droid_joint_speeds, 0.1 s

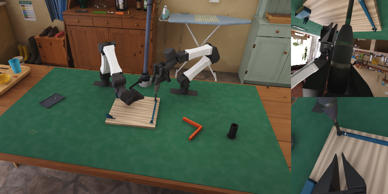R joints 35 22 110 43 45 97, 265 31 65, -37 61 -71, 86 51 -2, 12. L joints 58 -56 150 18 104 4, 228 105 161, 68 -62 -38, 68 73 2, 35. Camera 1441 267 916, -80 -15 -58, -18 98 0

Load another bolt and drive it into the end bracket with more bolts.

[0.00, 0.00, 0.00, 0.00, 0.00, 0.00, 0.83, -0.26, 0.49, -0.32, 0.12, -0.29, 0.01, 0.67]
